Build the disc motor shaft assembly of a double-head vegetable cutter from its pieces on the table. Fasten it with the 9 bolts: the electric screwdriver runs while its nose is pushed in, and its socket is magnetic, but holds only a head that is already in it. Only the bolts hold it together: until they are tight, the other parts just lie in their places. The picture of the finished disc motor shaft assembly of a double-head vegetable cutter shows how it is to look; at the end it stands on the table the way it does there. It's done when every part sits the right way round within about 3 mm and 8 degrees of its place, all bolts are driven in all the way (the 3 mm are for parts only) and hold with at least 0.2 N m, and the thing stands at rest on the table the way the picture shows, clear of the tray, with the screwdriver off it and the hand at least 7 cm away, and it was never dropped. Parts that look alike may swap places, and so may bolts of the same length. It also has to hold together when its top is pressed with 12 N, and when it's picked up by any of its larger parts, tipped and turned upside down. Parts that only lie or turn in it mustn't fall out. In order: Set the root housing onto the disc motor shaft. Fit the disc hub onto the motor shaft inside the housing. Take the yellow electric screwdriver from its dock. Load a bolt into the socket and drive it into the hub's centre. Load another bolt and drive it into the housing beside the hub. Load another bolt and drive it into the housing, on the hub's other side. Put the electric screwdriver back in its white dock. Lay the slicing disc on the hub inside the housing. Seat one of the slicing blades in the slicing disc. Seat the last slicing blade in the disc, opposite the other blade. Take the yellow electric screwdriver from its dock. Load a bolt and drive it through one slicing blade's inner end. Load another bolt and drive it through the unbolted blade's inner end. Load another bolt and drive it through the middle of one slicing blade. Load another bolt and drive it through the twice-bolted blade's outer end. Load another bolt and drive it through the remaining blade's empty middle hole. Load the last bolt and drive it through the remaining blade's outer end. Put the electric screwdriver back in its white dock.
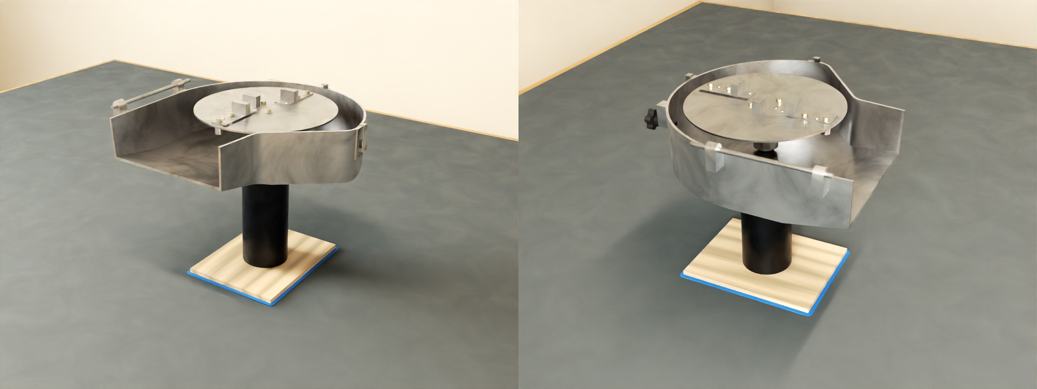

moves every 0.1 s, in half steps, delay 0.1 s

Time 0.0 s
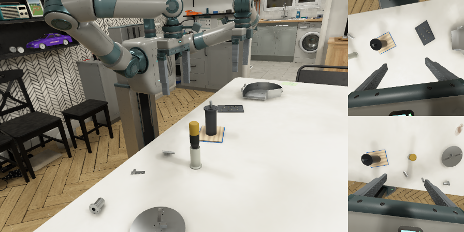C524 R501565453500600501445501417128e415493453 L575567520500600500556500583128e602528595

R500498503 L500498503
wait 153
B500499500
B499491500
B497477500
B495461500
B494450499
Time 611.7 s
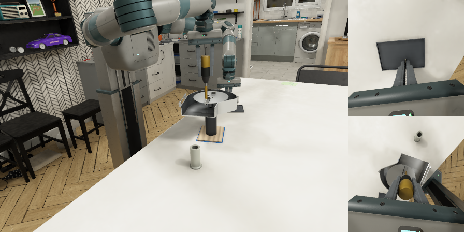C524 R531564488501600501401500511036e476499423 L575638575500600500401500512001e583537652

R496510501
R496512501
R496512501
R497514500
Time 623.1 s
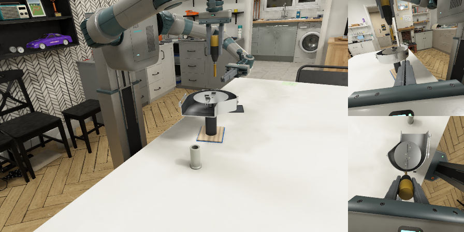C524 R547549518500600500411500545036e497485446 L561590552431516429428500569002e572544669

R559508621500540497500
R561516619500540497500
R554526610500536497500e558506609
R546536593500530497500
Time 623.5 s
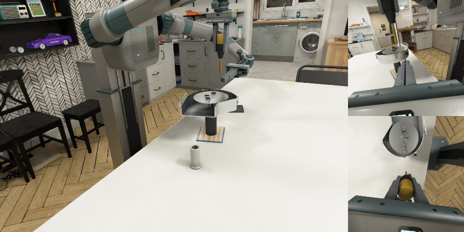C524 R557550538500600500423500564036e509483464 L561590552431516429428500569002e572544669

R530534563500522497500
R515528533
R503516510
hold
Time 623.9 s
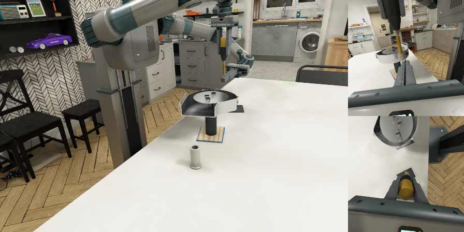C524 R562556549500600500431500572036e516485477 L562590552431516429428500569002e572544669

hold
hold
hold
hold
hold
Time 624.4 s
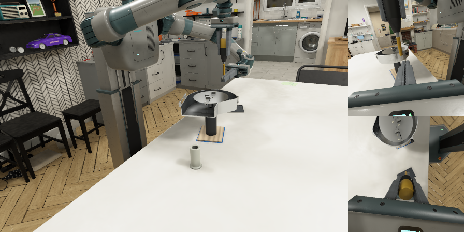C524 R562557549501600500431500573036e516486477 L561590552431516429428500569002e572544669

R496498501
R493502508
R492508516
R491510517
R492508516
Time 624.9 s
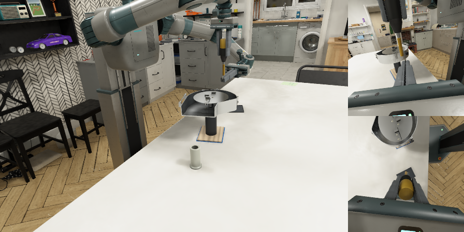C524 R562558550501600500431500572036e516486477 L561590552431516429428500569002e572544669

R494506509
R498504504
R497502502
R494500502
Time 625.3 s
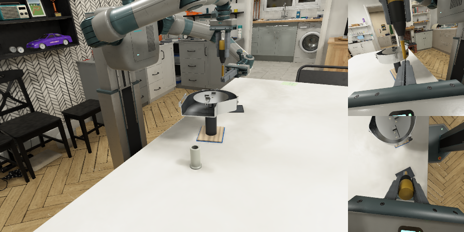C524 R562560552501600500431500572036e517487479 L561590552431516429428500569002e572544669

R493498500 L497496500
R493496498
R495496496
R496498495
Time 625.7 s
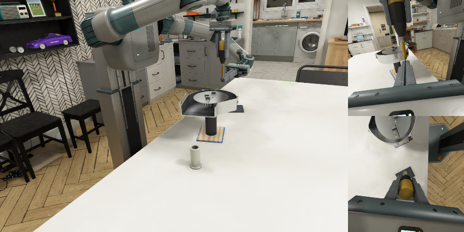C524 R561560552501600500431501572036e517487479 L561590552431516429428500569002e572544669

R499498498
R500498500
R497498502
R495498504
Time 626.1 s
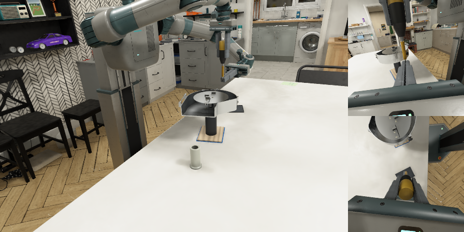C524 R562560552501600500431500572036e517487479 L561590552431516429428500569002e572544669

R493498500
L496496498498500501500
R495498496
R498500497501496502500
